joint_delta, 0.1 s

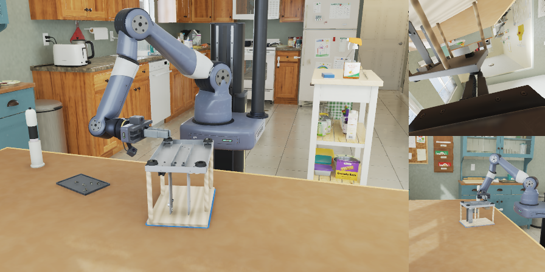R joints 37 64 89 61 104 23, 432 -40 180, 8 100 0, -100 8 0, 6. Torso joints 512. Base. Camera 1422 394 484, -92 -29 -28, -30 95 0

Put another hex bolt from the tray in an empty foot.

R499501501500498498494 B500500500
